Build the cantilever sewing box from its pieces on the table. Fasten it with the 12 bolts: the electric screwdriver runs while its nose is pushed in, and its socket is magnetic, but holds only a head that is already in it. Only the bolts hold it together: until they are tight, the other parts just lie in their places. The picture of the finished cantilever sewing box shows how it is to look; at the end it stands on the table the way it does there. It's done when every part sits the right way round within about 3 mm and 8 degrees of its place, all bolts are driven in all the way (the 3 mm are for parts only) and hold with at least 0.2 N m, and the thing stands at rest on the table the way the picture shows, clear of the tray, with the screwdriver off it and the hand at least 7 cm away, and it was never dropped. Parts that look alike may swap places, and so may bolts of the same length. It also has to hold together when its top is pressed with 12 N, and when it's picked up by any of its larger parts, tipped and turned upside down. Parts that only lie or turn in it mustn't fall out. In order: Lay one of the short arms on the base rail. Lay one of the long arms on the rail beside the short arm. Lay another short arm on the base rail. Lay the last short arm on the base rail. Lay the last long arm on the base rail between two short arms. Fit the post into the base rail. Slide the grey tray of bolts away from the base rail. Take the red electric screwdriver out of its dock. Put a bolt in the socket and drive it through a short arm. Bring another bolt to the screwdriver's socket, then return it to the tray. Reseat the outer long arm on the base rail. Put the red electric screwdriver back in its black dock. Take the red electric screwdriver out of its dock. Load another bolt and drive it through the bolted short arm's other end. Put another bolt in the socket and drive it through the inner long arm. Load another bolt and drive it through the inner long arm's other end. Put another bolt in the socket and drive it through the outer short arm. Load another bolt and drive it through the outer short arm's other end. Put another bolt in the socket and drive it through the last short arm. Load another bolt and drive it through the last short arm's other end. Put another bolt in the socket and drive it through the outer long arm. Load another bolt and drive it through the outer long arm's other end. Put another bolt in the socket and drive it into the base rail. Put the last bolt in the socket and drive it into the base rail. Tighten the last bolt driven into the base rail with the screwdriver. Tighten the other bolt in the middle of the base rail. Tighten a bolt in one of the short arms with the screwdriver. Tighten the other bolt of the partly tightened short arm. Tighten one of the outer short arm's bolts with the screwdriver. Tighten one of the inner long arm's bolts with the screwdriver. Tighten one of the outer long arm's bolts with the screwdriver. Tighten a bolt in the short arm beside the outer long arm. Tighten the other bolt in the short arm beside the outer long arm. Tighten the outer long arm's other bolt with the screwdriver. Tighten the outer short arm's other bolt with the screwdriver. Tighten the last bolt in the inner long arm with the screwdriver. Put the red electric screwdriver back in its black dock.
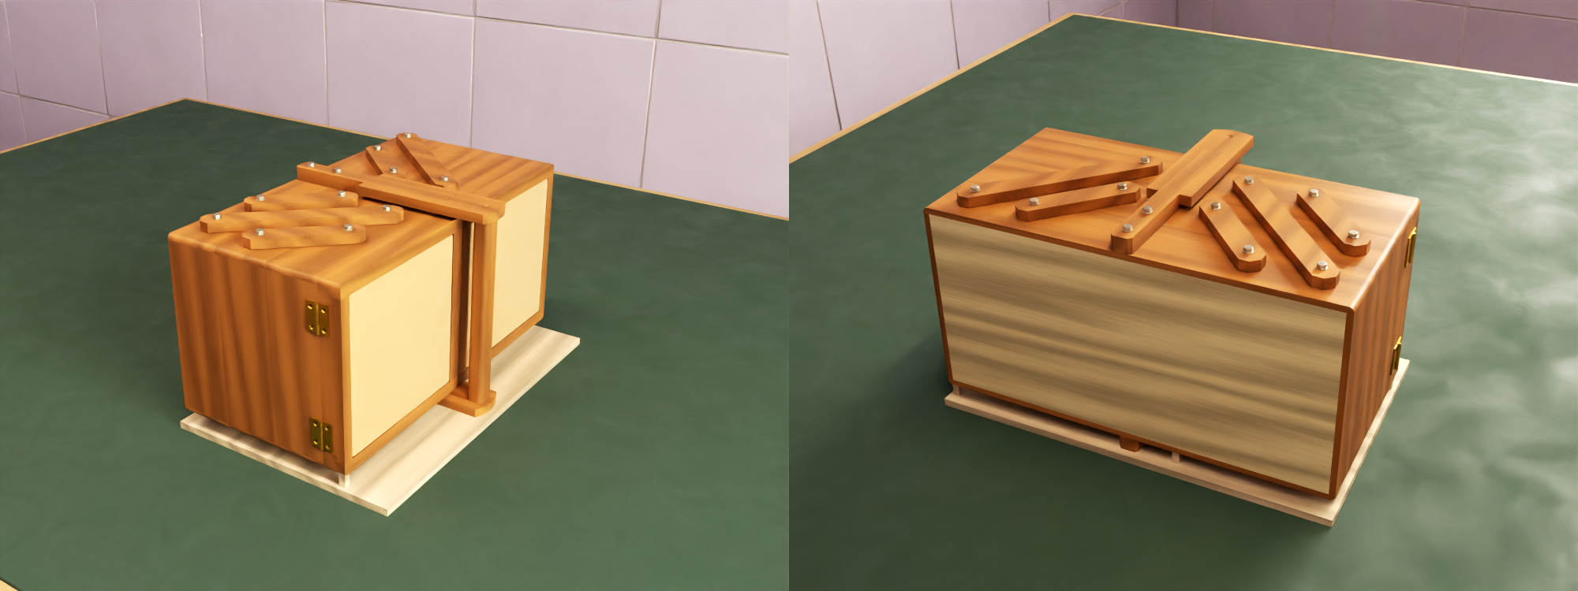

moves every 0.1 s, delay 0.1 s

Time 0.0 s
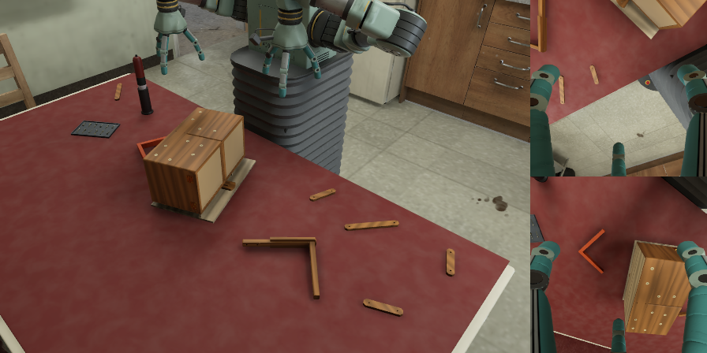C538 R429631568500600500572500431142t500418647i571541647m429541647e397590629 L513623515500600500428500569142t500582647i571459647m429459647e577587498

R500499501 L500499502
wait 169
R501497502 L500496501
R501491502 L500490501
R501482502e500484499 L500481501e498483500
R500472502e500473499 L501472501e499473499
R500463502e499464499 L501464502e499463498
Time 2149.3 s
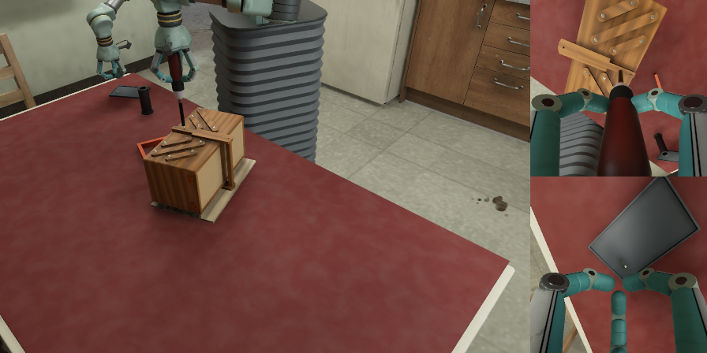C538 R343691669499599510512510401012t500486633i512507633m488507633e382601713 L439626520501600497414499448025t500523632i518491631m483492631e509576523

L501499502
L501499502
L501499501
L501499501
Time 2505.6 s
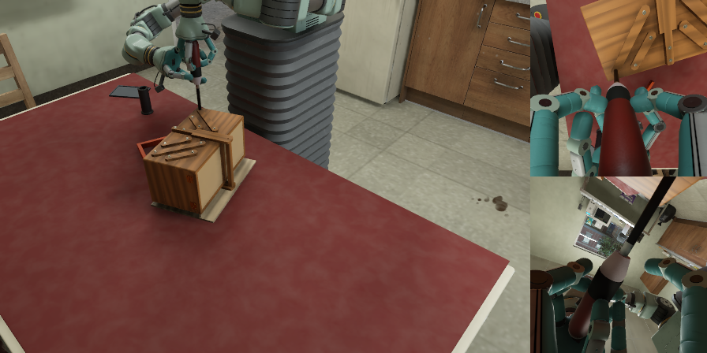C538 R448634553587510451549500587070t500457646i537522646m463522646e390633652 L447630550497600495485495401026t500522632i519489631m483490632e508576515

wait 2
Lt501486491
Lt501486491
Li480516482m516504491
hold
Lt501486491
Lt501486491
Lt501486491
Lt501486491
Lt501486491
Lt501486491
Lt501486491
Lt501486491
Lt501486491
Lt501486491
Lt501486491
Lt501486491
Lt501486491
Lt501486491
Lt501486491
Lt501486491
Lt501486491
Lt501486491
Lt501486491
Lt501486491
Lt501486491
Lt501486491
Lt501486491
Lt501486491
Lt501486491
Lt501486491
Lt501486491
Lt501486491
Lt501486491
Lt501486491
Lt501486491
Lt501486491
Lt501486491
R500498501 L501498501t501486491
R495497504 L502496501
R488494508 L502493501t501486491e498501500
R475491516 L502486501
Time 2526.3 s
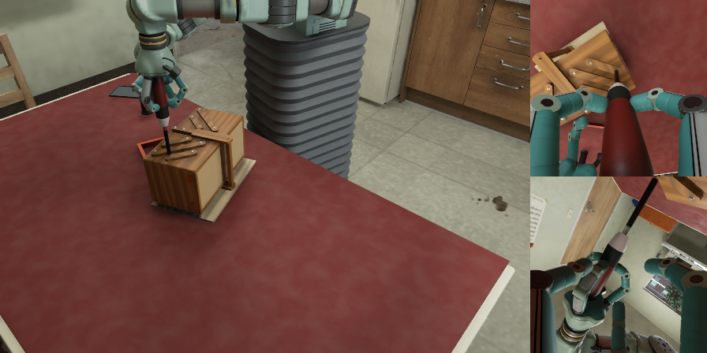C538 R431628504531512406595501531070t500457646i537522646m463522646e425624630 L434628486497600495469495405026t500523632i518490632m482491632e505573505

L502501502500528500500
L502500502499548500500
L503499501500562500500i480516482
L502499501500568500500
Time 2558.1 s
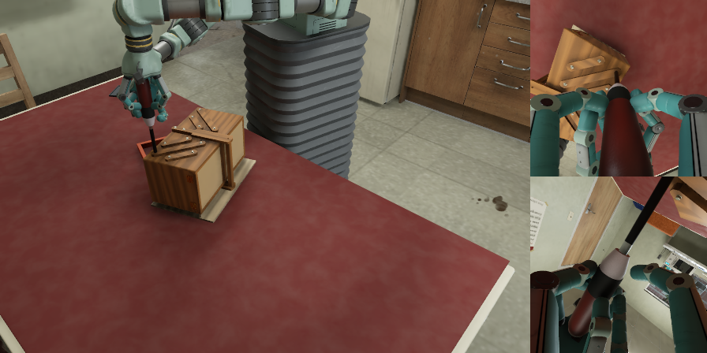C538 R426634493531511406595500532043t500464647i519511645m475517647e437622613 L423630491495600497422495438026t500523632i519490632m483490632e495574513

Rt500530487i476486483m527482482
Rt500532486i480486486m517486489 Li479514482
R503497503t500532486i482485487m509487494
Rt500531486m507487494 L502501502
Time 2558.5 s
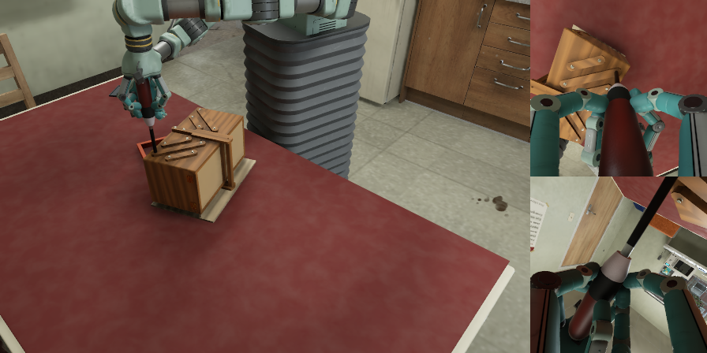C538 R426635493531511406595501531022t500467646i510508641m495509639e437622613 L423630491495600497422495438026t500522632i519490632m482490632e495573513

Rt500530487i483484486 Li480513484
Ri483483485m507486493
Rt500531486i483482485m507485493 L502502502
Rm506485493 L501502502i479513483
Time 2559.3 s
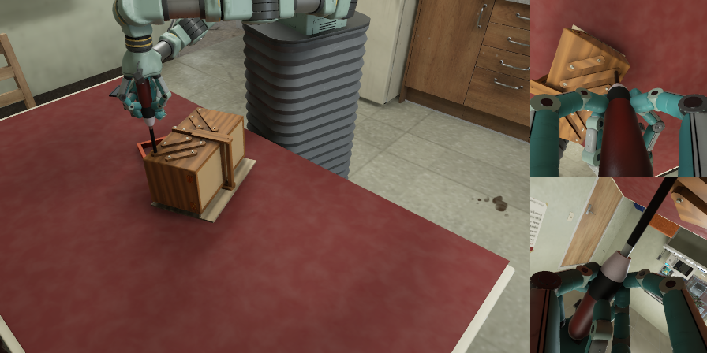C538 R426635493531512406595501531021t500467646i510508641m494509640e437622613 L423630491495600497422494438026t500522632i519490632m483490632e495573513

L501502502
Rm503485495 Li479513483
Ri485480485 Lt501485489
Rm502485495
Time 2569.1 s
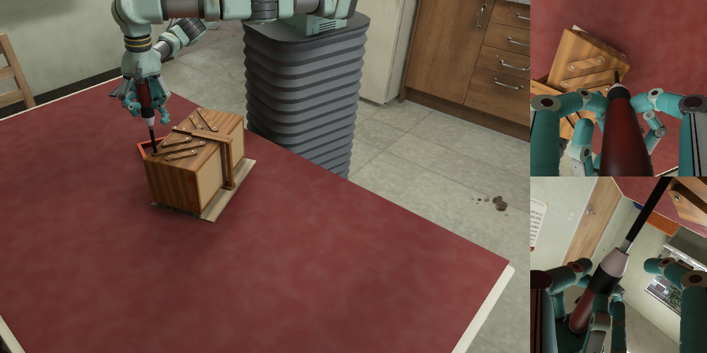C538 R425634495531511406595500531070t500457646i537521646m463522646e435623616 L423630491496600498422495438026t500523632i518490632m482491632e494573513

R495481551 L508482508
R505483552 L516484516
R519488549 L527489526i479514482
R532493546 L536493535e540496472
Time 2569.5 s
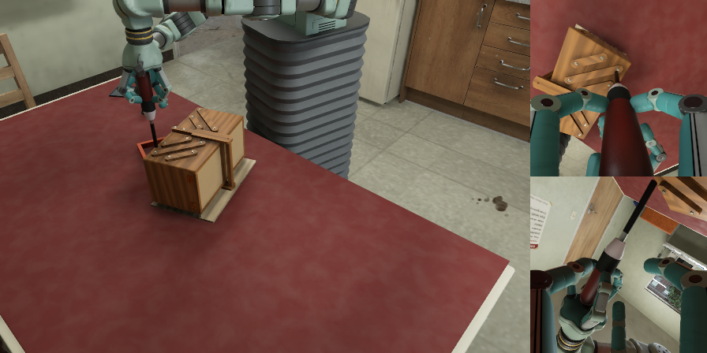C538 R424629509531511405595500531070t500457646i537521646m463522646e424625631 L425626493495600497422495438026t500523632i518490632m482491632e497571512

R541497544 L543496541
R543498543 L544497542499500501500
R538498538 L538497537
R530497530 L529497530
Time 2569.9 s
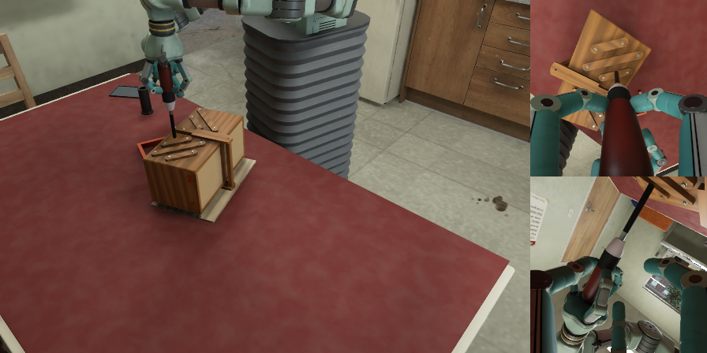C538 R436628523531511405595501531070t500457646i537521646m463522646e416622649 L439625505495600496422493438026t500523632i518490632m482490632e513569501

R519497520 L518497519
L509498511
hold
L502498503501500499500
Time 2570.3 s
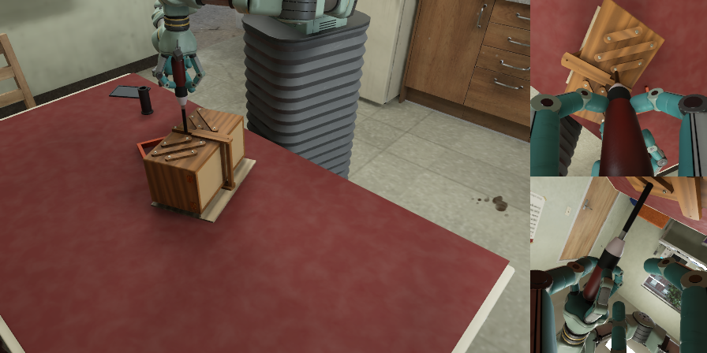C538 R440628527531511406595500531070t500457646i537521646m463522646e414618653 L443625509494600496422493438026t500523632i518490632m482490632e516569500

hold
hold
hold
hold
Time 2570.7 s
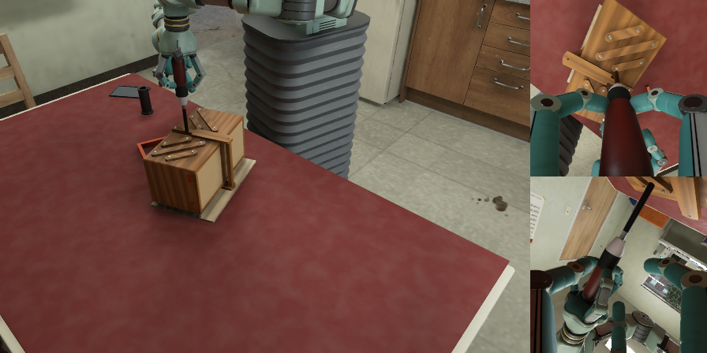C538 R440628527531511406595500532070t500457646i537521646m463522646e414618653 L443625509495600497422494438026t500523632i518490632m482490632e516569500

hold
hold
hold
hold
hold
hold
hold
Li479513483
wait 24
Lm517509488
hold
hold
hold
hold
hold
hold
hold
hold
hold
hold
hold
hold
hold
hold
hold
L500500500
L499503499
L498505497
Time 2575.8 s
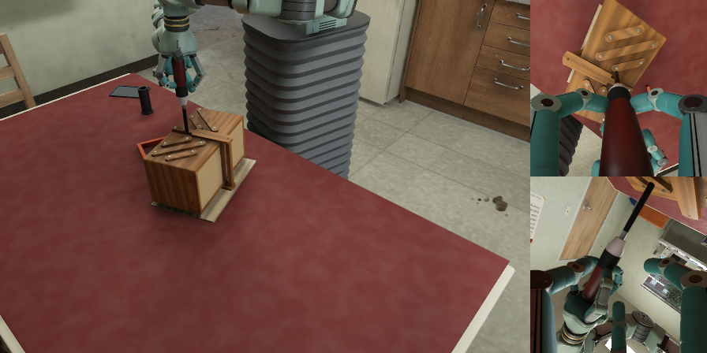C538 R440628527531511406595500532070t500457646i537521646m463522646e414618653 L443626509495600497422494438026t500523632i518490632m482490632e516569500

L498506495
L498506496
L499505497
L500504500
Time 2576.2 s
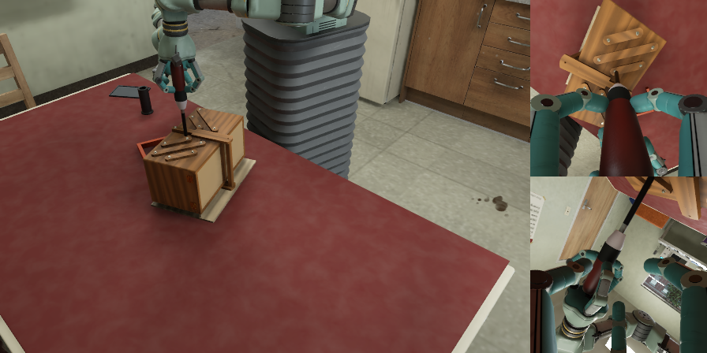C538 R440628527531511406595500532070t500457646i537521646m463522646e414618653 L442628507495600497422494438026t500523632i518490632m482490632e515570500

hold
L501501502
hold
hold
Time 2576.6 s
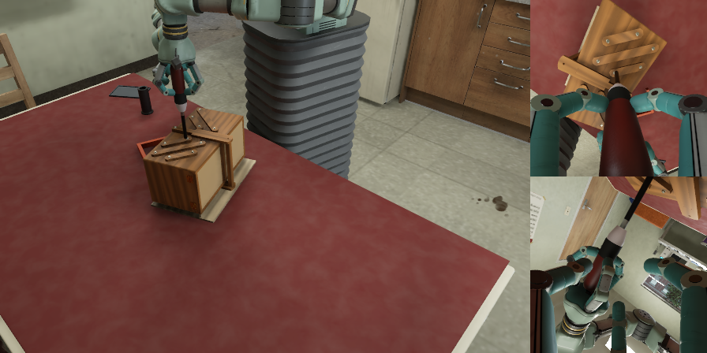C538 R440628527531511406595500532070t500457646i537521646m463522646e414618653 L442629507495600497422494438026t500523632i518490632m482490632e515571499

L501499502
hold
hold
Li479512483
hold
hold
hold
hold
hold
Lt500485490
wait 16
Lm517510488
hold
hold
hold
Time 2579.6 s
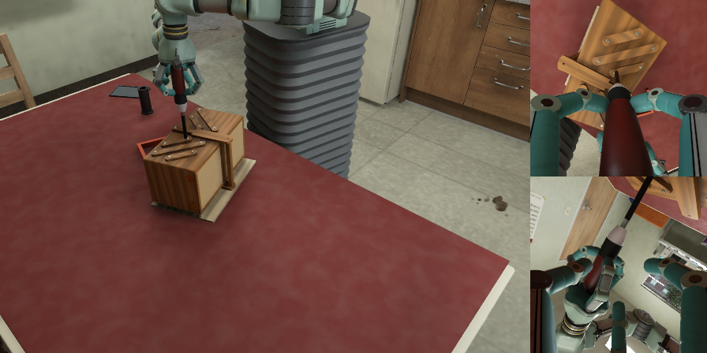C538 R440628527531511406595500532070t500457646i537521646m463522646e414618653 L442630507495600497422494438026t500523632i518490632m482491632e515571499

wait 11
L501498501
L500496501
L499495501
L496495500
L495496500
L494498499
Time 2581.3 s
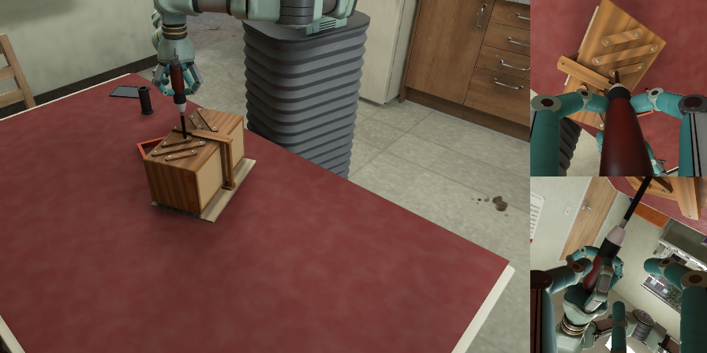C538 R440628527531511406595500532070t500457646i537521646m463522646e414618653 L441629507495600497422494438026t500523632i518490632m482491632e515571500

hold
L498500500
L499500501
L500501502
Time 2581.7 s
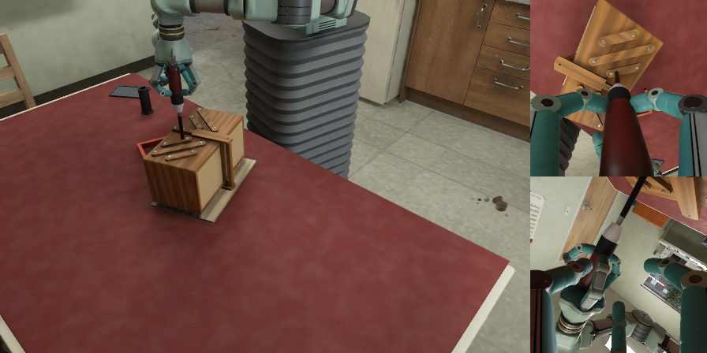C538 R440628527531511406595500532070t500457646i537521646m463522646e414618653 L440630506495600497422494438026t500523632i518490632m482491632e513571500

hold
L501500502
Li480512483
hold
hold
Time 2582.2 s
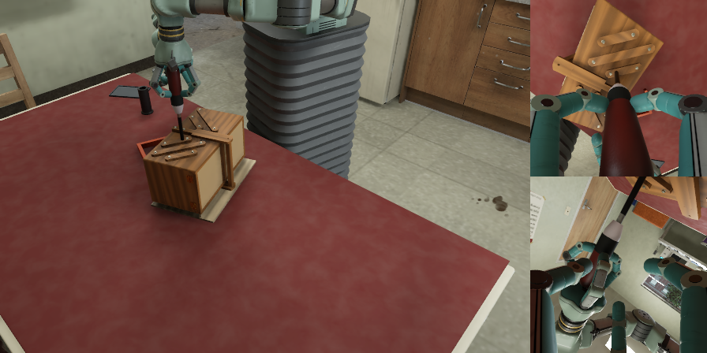C538 R440628527531511406595500532070t500457646i537521646m463522646e414618653 L440630507495600497422494438026t500523632i518490632m482491632e513572500

hold
hold
hold
hold
hold
Lm518509488
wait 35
Li480512484
hold
hold
hold
hold
hold
hold
Lm518509487
hold
hold
hold
hold
hold
hold
hold
hold
hold
hold
hold
hold
hold
hold
hold
hold
hold
hold
hold
hold
hold
hold
hold
hold
hold
hold
hold
hold
hold
hold
R501496507 L501498501
R498494515 L501497501
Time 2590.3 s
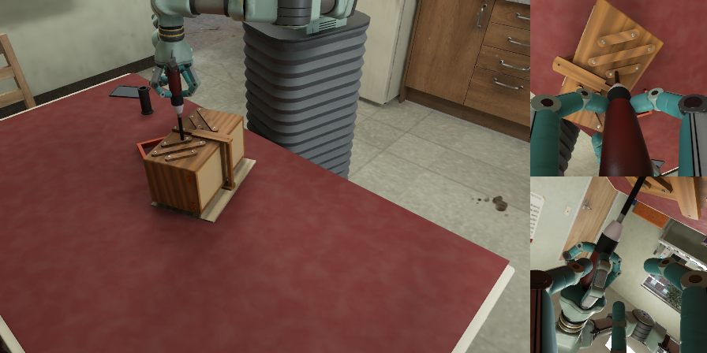C538 R440628527531511406595500532070t500457646i537521646m463522646e414618653 L440630507495600497422494438026t500523632i518490632m482491632e513572500

R493489528501500502500 L501495501
R489485540502500503500 L501493502
R485484546505498508500 L501487504
R484488547508497512500e488473539 L500480508
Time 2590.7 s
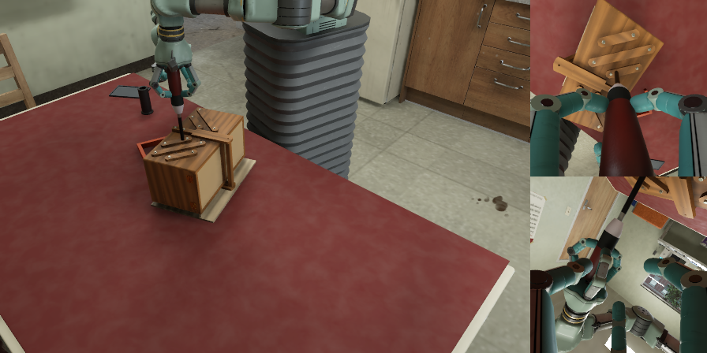C538 R439626533531512406595501531070t500457646i537521646m463522646e412615659 L440630506495600497422494438026t500523632i518490632m482491632e513572500

R483493544511495517500 L499476519499502500500
R484498541513494519500 L498475533500503500500
R483500540515494521500 L496478548500505500500
R482501541516494521500 L494483560500506501500
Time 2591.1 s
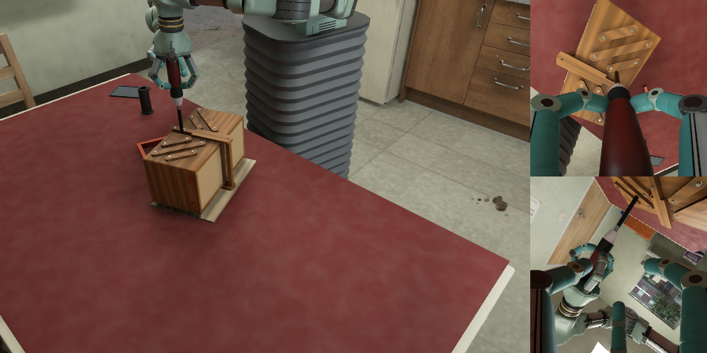C538 R433624546532525409593511535070t500457646i537521646m463522646e408605670 L439625510495600497421494439026t500523632i518490632m482491632e513569502

R481502543517494521500 L493489568500507500500
R481502545518494521500 L492492573500507500500
R480503547518494521500 L493494575500507500500
R479503548519494520500 L494495575500508500500
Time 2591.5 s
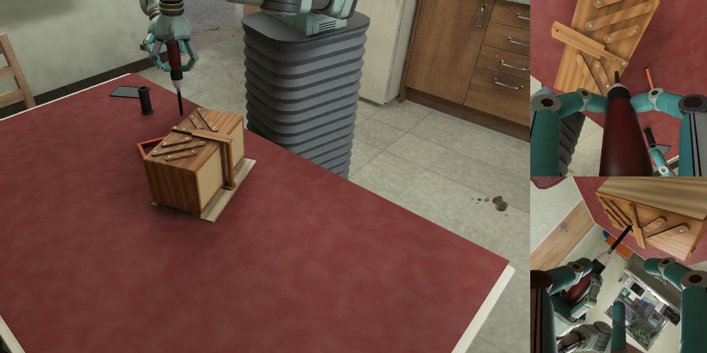C538 R428625559530546417587523544070t500457646i537521646m463522646e407593678 L437621528495600497417494444026t500523632i518490632m482491632e507566506

R477504551520495519500 L498495574500508500500
R476504553520495519500e505463521 L503495574500508500500
R474505555521495518500 L507495574500508500500
R474505557521495517500 L508495574500508500500
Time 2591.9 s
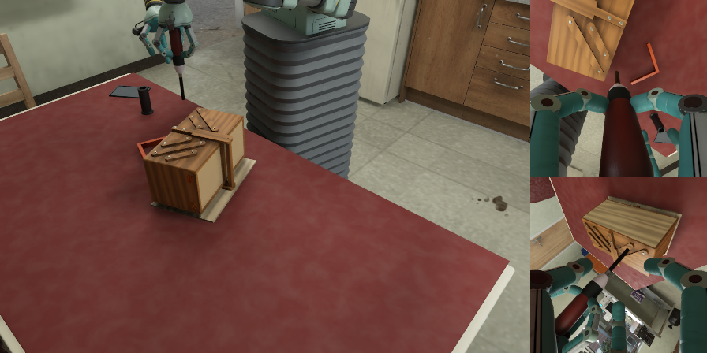C538 R421628574523567429579530554070t500457646i537521646m463522646e408582686 L436620551495600497413494451026t500523632i518490632m482491632e498564513

R474505559522496516500 L508496573500508500500
R473505562523497514500 L506496571501507500500
R473505563523498513500 L505496560501506500500
R474506564523498512500 L504496545501505500500
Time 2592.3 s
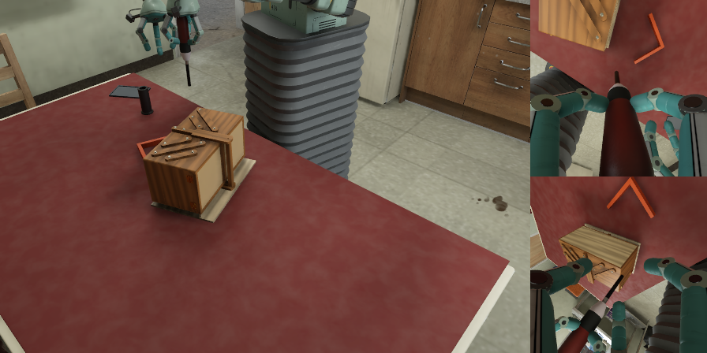C538 R413630592513584447571530564070t500457646i537521646m463522646e411573693 L438619572495600497409494458026t500523632i518490632m482491632e489563522

R476506564523499510500e511479518 L503497528
R479506565522499509500 L503497514500502500500
R481505565522500507500
R482505566521501505500 L502497501
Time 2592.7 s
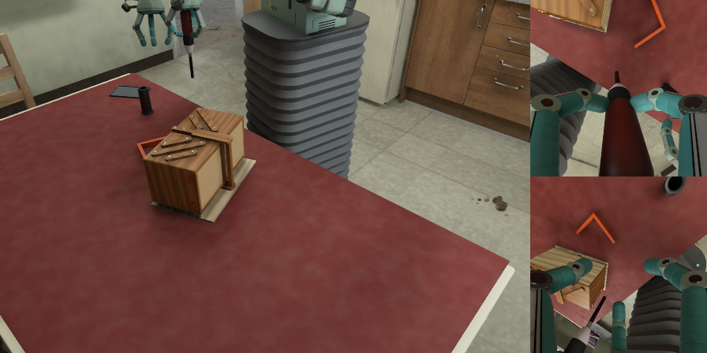C538 R404633612504594467567522571070t500457646i537521646m463522646e414567700 L439619584495600498408494462026t500523632i518490632m482491632e484563529

R483505566521502503500
R484507565520503502500
R486507555517503501500
R490505543513502501500e503502510
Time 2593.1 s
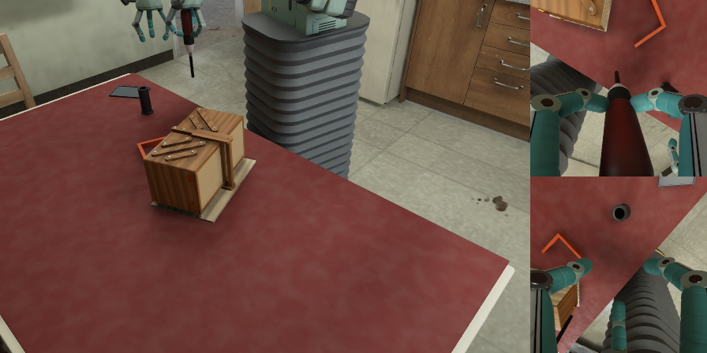C538 R399635632500599488567509573070t500457646i537521646m463522646e418564706 L439619585495600497408494462026t500523632i518490632m482490632e484562530

R494503527
R497501515505501500500
hold
hold
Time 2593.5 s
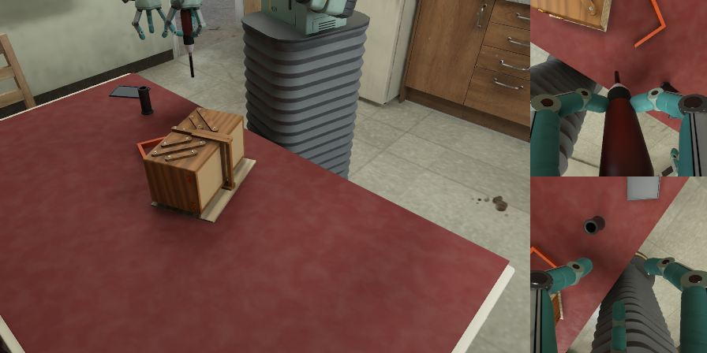C538 R396637644499600499569502573070t500457646i537521646m463522646e419564710 L439619585495600498408494462026t500523632i518490632m482490632e484562529

hold
hold
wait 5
B500500508
B500500523
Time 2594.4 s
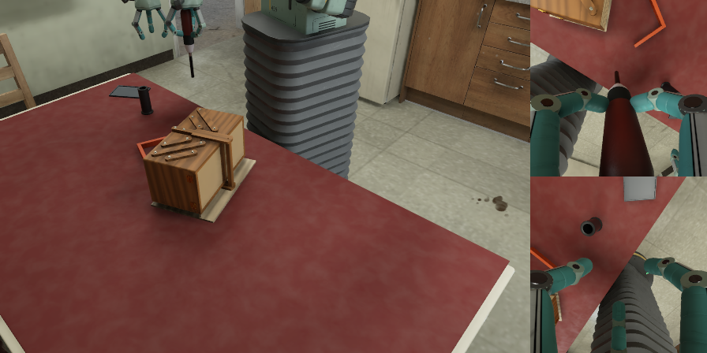C538 R396637644500600500569500572070t500457646i537521646m463522646e419564710 L439619584495600498408494462026t500523632i518490632m482490632e484562529

B500500542
B500500557
B500500566
B500500567
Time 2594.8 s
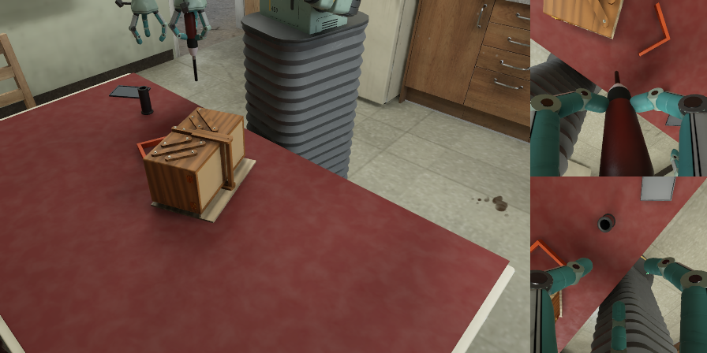C538 R395637631500600500562501579070t500457646i537521646m463522646e412564698 L444619575495600497412494453026t500523632i518490632m482490632e494562525

B500500560
R502498502 B500500546
B500500527
B500498510
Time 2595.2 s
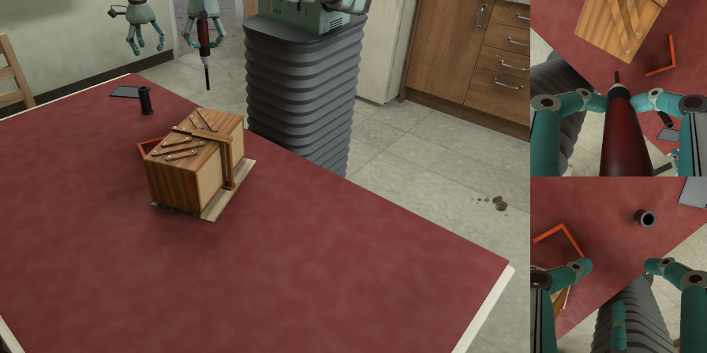C538 R398637605500600500547500588070t500457646i537521646m463522646e402564675 L455619560495600496421494439026t500523632i518490632m482490632e514562519

B500493501
B500485499
B500476499
B500468499
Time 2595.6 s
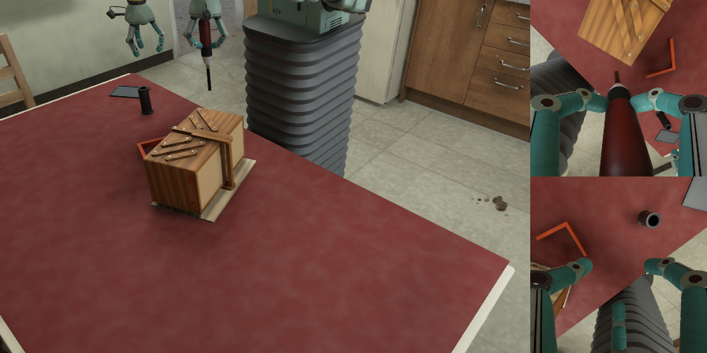C538 R397636606499600500546500589070t500457646i537521646m463522646e400564676 L454619561495600496422494438026t500523632i518490632m482490632e512562521

Lm518510487 B500460499
B500453500
B500447500
B500443500
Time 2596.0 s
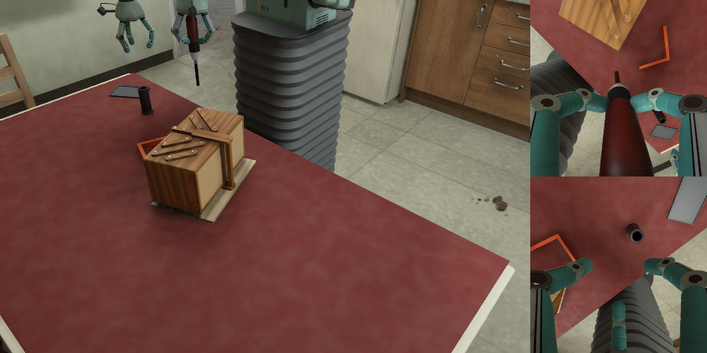C538 R385637616499600500546500589070t500457646i537521646m463522646e389564686 L443619571495600496422494438026t500523632i518490632m482491632e501562531

B500439500
B500436500
B500433500
B500433500
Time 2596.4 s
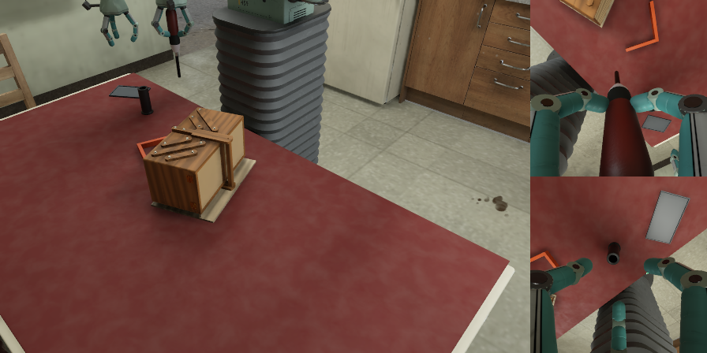C538 R367637633500600500546500589070t500457646i537521646m463522646e371564702 L425619587496600496422494438026t500523632i518490632m482491632e483562547

B500433500
B500436500
B501438500
B501442500
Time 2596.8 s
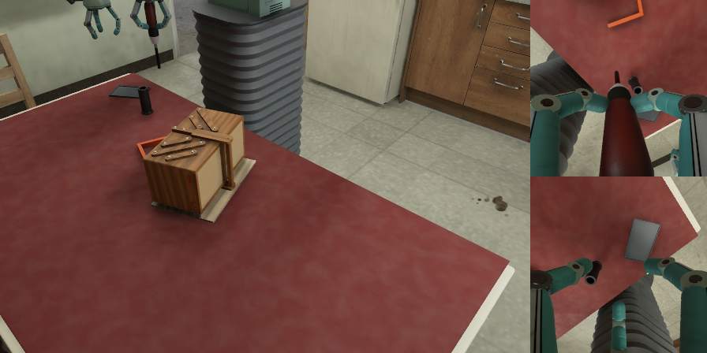C538 R345637653500600500546500589070t500457646i537521646m463522646e347564724 L403619608496600496422494438026t500523632i518490632m482491632e460562569

B500447500
B500453500
B500460499
B500467499
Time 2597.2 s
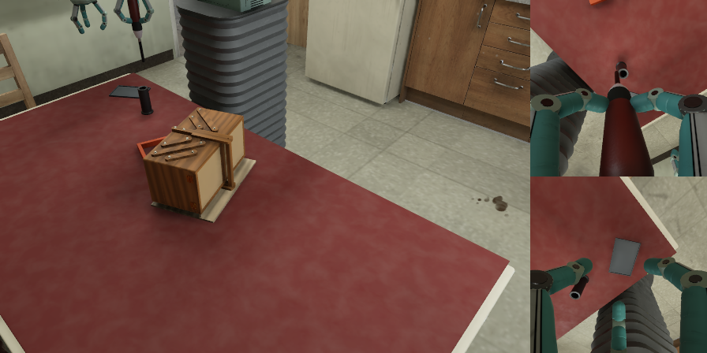C538 R331637665500600500546500589070t500457646i537521646m463522646e336564734 L389619620496600496422494438026t500523632i518490632m482491632e448562579

B500475500
B500483501
B500492500
hold
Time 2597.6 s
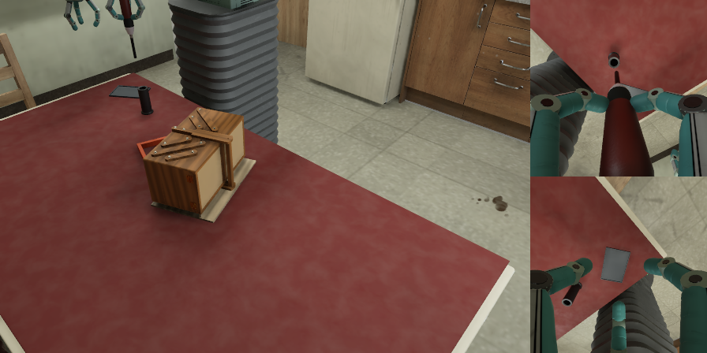C538 R323637673500600500546501589070t500457646i537521646m463522646e327564742 L381619628496600496422494438026t500523632i518490632m482491632e440562586

hold
hold
hold
hold
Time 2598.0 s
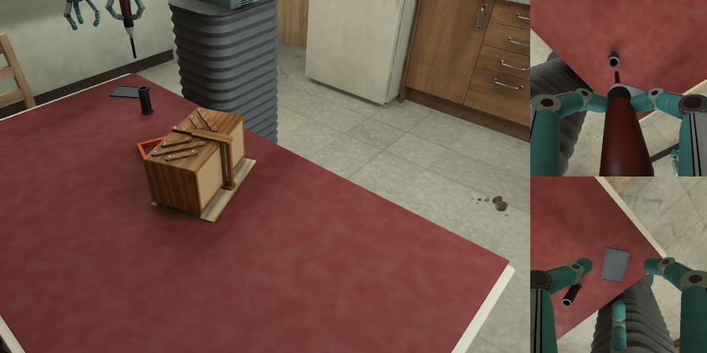C538 R324636673499600500546500589070t500457646i537521646m463522646e327564742 L381619627495600496422494438026t500523632i518490632m482491632e440562587

hold
hold
hold
hold
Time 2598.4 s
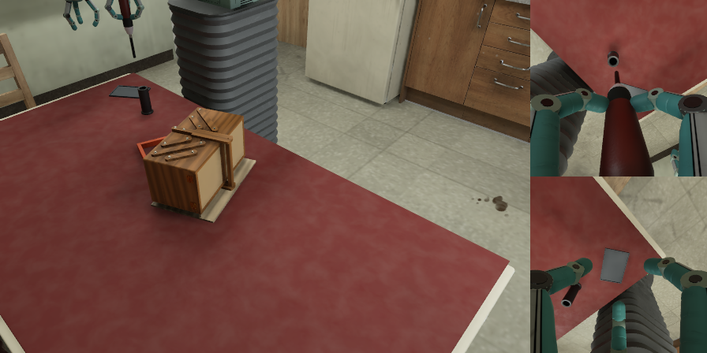C538 R323637673500600500547500589070t500457646i537521646m463522646e327564743 L380619628496600496422494438026t500523632i518490632m482491632e439562587

hold
hold
hold
hold
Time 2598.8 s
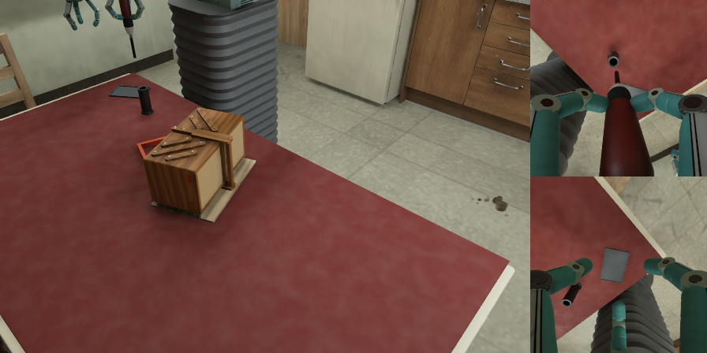C538 R323637673500600500546500589070t500457646i537521646m463522646e327564743 L381619627496600496422494438026t500523632i518490632m482491632e439562587

hold
hold
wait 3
L502502500i480511484
L503508500
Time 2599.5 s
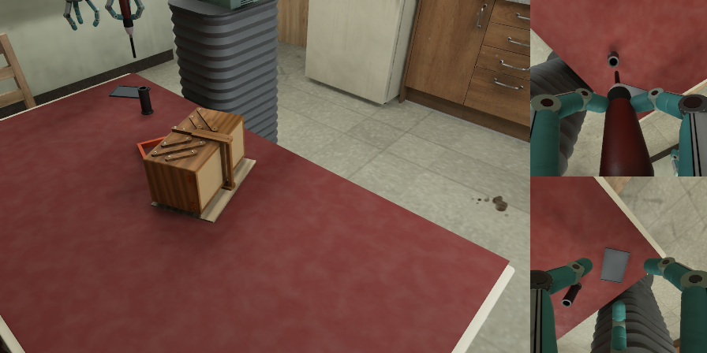C538 R323637673500600500546500589070t500457646i537521646m463522646e327564743 L381619628496600496422494438026t500523632i518490632m482491632e439562587

L503521498
L504532497
L504540496
L504542496
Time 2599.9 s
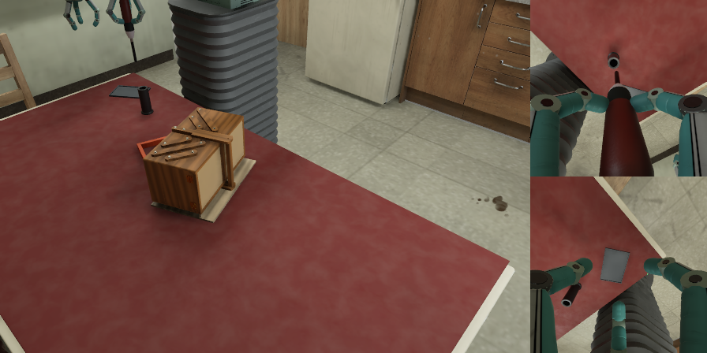C538 R323637673500600500546500589070t500457646i537521646m463522646e327564743 L381624627496600496422494438026t500523632i518490632m482491632e439566586

L504536497500499500500
L504527498
L503516499
hold
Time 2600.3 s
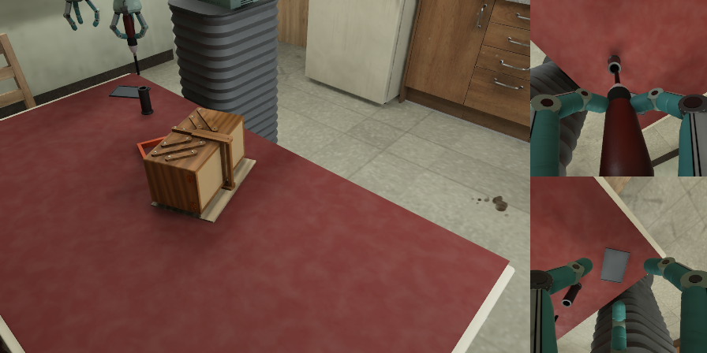C538 R323637673500600500546500589070t500457646i537521646m463522646e327564743 L382636626496600496422494438026t500523632i518490632m482491632e439574584

hold
hold
hold
hold
hold
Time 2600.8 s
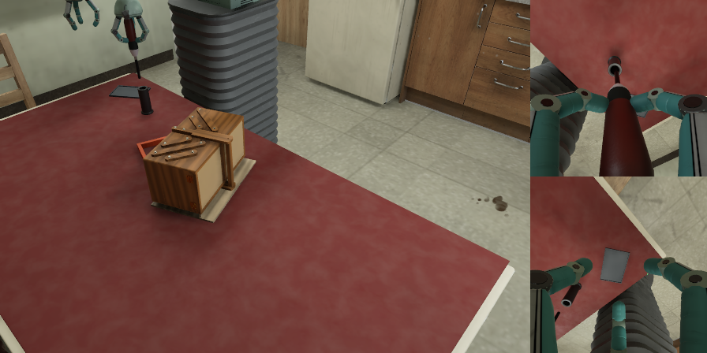C538 R323637673500600500546500589070t500457646i537521646m463522646e327564743 L382638626496600496422494437026t500523632i518490632m482491632e439575584

hold
hold
hold
hold
hold
hold
hold
hold
hold
hold
hold
hold
hold
hold
hold
hold
hold
hold
hold
hold
Lm519510486
hold
Lt500486490
hold
hold
Li481511485
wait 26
L502499501
L503503502
L503510503
L504519505
